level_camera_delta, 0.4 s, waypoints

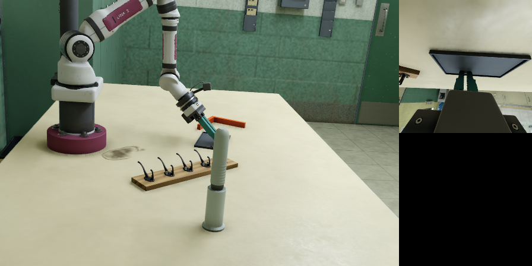R 96 474 1425, 69 70 -18, 25 0 97, 6. Camera 1252, 2 31 95, 100 -8 0

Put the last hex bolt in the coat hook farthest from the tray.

R501480493501502502494
